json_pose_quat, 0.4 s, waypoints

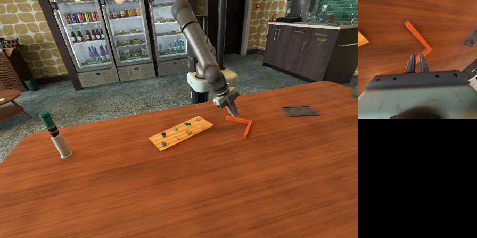R 544 -40 68, 25 43 -87, -23 90 37, 10. Base. Camera 1220 -443 522, -84 15 -53, 22 97 -8
{"arm": {"position": [0.544, -0.040, 0.068], "rotation": [0.149, -0.086, 0.963, 0.208], "gripper": 0.010}, "base": [0.000, 0.000, 0.000]}

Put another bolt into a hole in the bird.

{"arm": {"position": [0.537, 0.057, 0.069], "rotation": [0.135, -0.455, 0.870, 0.138]}}
